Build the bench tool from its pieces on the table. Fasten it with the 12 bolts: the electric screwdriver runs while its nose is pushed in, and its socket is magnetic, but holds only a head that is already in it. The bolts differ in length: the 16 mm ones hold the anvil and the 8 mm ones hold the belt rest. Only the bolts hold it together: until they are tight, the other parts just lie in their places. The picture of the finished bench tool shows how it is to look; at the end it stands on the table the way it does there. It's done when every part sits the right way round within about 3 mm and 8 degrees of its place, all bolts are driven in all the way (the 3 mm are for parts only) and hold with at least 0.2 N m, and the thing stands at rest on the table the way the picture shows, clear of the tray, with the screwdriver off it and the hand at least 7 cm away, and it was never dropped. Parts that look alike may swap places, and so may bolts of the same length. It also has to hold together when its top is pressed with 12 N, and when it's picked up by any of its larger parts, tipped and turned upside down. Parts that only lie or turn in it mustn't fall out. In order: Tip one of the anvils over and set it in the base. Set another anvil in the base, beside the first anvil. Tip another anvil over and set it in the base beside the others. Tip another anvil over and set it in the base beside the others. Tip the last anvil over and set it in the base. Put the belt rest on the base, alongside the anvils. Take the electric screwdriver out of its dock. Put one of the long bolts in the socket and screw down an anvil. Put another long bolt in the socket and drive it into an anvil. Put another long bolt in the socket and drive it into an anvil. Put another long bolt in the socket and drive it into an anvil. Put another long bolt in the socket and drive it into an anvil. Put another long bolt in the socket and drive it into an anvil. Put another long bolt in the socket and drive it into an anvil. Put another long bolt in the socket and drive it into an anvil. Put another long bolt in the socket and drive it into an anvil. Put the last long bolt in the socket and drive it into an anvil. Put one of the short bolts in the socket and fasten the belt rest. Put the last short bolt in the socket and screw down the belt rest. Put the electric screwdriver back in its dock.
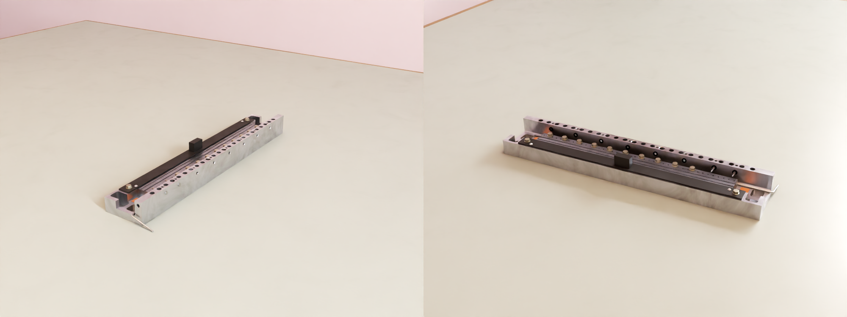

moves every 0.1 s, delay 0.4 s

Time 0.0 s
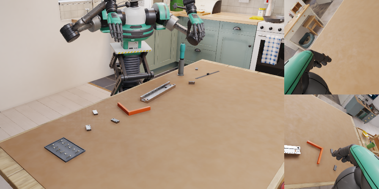C524 R465575624500600500532500405096t515488623i521606624m504606625r487607622l472604602e388577660 L575578649500600500467500594096t515512623i521394624m504394625r487393622l472396602e594594721

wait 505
B499503507
B497510520
B494517534
B491523547
B489529558
B488533566
B487534571
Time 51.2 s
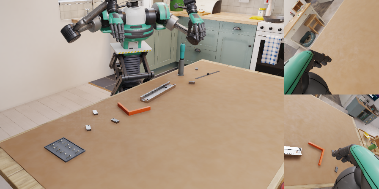C524 R474576625500600500538500407096t515488623i521606624m504606625r487607622l472604602e397577658 L583578656500600500462500592096t515512623i521394624m504394625r487393622l472396602e599594730

B486534573
B486534570
B488532565
B490528557
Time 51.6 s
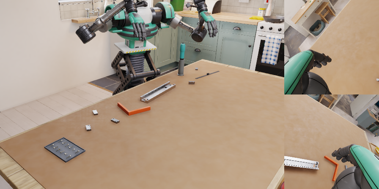C524 R505575635500600500553500415096t515488623i521606624m504606625r487607622l472604602e426577653 L607579683500600500447500585096t515512623i521394624m504394625r487393622l472396602e611594762

B492522545
B494515531
B497508517
hold
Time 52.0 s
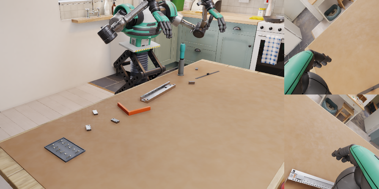C524 R541575655500600499570500429096t515488623i521606624m504606625r487607622l472604602e456576654 L630579725500600500430500571096t515512623i521394624m504394625r487393622l472396602e616594798

hold
hold
hold
hold
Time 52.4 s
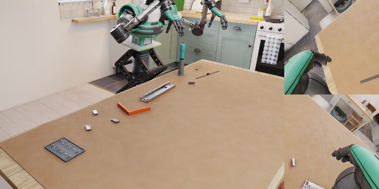C524 R550575662500600499574500433096t515488623i521606624m504606625r487607622l472604602e466576656 L634578737500600500425500567096t515512623i521394624m504394625r487393622l472396602e616594809

hold
hold
hold
hold
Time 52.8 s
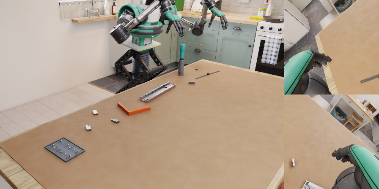C524 R550575661500600500574500433096t515488623i521606624m504606625r487607622l472604602e465577656 L634578736500600500425500567096t515512623i521394624m504394625r487393622l472396602e616594808

hold
hold
hold
hold
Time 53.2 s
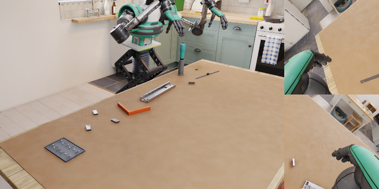C524 R550575661500600500574500433096t515488623i521606624m504606625r487607622l472604602e465577656 L634578736500600500425500567096t515512623i521394624m504394625r487393622l472396602e616594808

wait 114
Le502496505
Le506486516
Le508477525
Le508473527
Le506471526
L499499500e504472524
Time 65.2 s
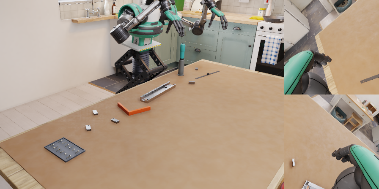C524 R550575661500600500574500433096t515488623i521606624m504606625r487607622l472604602e465577656 L634579736500600500425500567096t515512623i521394624m504394625r487393622l472396602e618591811

Le502472521
Le501473519
Le500481514
hold
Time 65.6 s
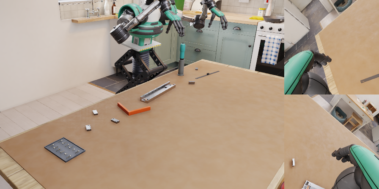C524 R550575661500600500574500433096t515488623i521606624m504606625r487607622l472604602e465576656 L634578736500600500425500567096t515512623i521394624m504394625r487393622l472396602e620579822

L500500500
hold
hold
hold
